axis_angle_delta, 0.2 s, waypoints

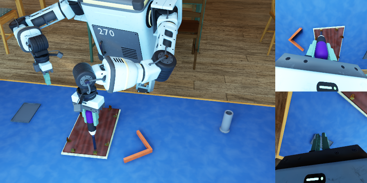R 399 -230 156, 0 1 -100, 50 86 1, 8. L 590 151 195, -1 0 -100, 0 -100 0, 32. Base. Camera 1200 628 878, -74 -34 -59, -42 91 0

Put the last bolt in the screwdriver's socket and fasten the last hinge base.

right position: 0.0 0.0 0.0; gripper: 0.9
left position: -0.1 0.0 -0.5; gripper: 0.0
